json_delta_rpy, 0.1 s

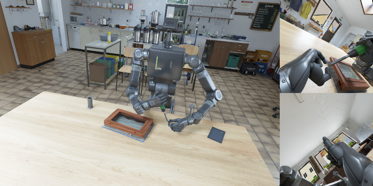R 351 58 272, -63 71 33, 74 42 52, 0, tips 66 95 79, 22 37 66, 5 33 61, -11 30 60, -27 35 68. L 424 98 82, 1 -97 -25, -99 3 -14, 4, tips 18 -33 107, 18 -61 107, 6 -43 72, -10 -41 63, -22 -40 58. Base. Camera 1392 79 779, -87 -17 -45, -23 97 7

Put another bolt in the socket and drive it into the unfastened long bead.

{"right": {"position": {"x": 5.9, "y": -13.9, "z": 1.8}, "rotation": {"roll": -1.1, "pitch": 0.1, "yaw": -1.5}}, "left": {"position": {"x": -0.2, "y": 2.9, "z": 8.7}, "rotation": {"roll": 0.0, "pitch": 0.0, "yaw": 3.2}}}
